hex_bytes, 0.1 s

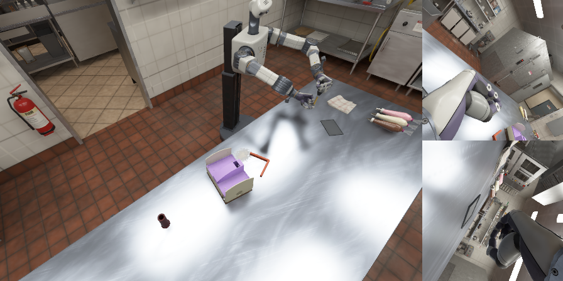R 637 975 1109, 18 19 -97, 98 2 18, 0, tips 17 38 106, 19 52 107, 7 43 70, -10 41 62, -22 40 57. L 610 757 1054, -68 -2 -73, -73 -2 68, 0, tips 18 -31 123, 21 -40 122, 5 -34 117, -10 -39 74, -22 -38 72. Base. Camera 1075, -5 75 66, 100 7 0

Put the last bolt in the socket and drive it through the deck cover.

800800800800800800FFF8008008008008008008008008008008008008008008007BF8377F67EF819826FFF800800800800800800800800800800800800800800800800800800
